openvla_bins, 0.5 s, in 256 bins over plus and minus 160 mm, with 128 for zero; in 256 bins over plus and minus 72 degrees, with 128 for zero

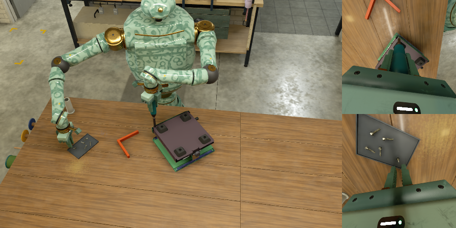R -543 161 1701, 3 69 73, -8 73 -68, 15. L -89 -34 1578, 3 68 73, 57 -61 55, 31. Base. Camera 1385, -3 -68 -73

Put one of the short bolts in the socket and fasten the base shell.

128 128 128 128 128 128 34 128 131 132 128 128 128 50 128 128 128
